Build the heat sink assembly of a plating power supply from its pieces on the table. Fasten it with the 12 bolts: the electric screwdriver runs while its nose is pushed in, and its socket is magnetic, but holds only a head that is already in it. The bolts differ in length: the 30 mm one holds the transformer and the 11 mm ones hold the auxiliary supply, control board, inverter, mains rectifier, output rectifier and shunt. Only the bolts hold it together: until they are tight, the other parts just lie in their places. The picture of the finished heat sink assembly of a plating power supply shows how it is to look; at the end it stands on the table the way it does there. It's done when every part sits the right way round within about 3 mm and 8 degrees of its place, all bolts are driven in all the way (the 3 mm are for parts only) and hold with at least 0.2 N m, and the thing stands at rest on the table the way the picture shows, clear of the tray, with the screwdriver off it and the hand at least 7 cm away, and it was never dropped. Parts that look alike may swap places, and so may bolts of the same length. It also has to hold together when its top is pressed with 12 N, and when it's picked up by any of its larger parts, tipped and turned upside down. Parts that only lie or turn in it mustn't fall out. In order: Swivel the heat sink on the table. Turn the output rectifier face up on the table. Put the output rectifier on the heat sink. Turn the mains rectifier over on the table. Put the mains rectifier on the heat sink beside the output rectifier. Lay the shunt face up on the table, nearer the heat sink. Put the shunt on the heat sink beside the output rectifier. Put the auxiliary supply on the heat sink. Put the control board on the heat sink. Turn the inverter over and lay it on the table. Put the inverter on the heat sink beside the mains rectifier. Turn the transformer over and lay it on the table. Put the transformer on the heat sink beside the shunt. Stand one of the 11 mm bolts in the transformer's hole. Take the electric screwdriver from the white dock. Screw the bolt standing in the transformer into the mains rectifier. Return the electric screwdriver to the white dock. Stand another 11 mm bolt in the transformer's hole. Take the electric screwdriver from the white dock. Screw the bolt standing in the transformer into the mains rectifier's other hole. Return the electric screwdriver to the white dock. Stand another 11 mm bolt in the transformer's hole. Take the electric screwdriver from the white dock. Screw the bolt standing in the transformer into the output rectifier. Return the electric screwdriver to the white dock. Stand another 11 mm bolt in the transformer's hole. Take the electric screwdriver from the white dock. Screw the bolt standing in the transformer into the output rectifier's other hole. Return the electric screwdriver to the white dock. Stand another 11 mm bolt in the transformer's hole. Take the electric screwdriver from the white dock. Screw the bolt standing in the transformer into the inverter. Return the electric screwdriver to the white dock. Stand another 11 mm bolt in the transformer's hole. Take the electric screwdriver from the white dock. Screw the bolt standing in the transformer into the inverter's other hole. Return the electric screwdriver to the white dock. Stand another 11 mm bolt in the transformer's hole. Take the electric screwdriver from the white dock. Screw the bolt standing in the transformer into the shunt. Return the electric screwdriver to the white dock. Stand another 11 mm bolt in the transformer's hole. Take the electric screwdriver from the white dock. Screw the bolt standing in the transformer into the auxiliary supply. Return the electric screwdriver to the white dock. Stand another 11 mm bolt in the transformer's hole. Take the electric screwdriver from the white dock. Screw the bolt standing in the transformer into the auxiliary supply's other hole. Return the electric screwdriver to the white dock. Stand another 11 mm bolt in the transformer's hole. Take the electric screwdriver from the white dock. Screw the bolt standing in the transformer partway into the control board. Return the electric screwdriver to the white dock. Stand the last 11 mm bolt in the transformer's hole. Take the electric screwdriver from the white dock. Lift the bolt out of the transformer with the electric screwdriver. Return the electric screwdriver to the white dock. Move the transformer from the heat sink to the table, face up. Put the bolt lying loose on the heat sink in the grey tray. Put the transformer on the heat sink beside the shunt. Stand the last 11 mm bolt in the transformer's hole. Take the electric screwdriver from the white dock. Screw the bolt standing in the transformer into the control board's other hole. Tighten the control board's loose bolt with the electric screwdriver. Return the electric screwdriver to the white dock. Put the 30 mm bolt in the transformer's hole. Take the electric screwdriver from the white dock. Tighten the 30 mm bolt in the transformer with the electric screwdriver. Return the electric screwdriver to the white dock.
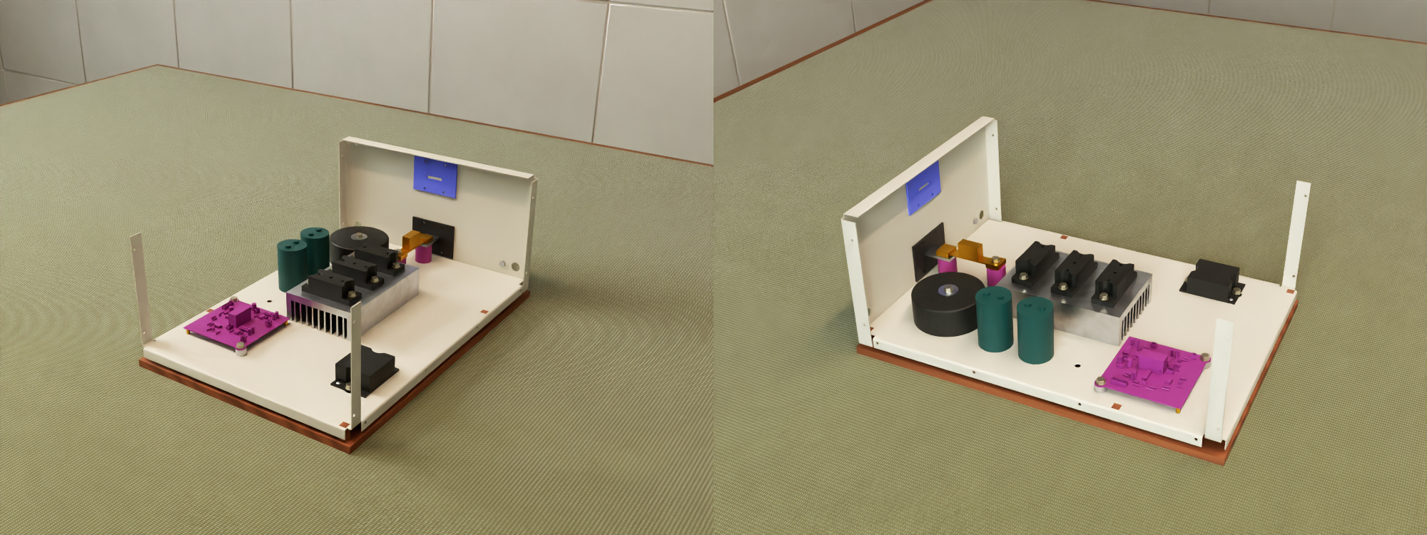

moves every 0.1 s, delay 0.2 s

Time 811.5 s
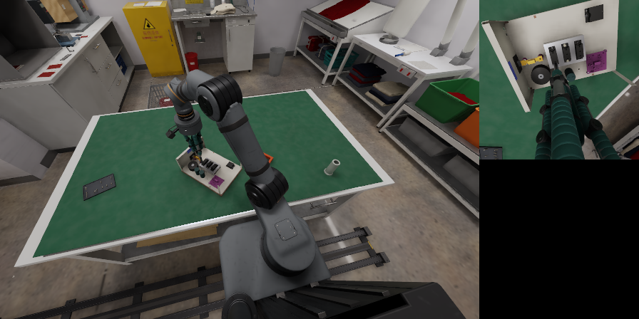C553 R451648380502600499600498496030e490555342

hold
hold
R500504500
hold
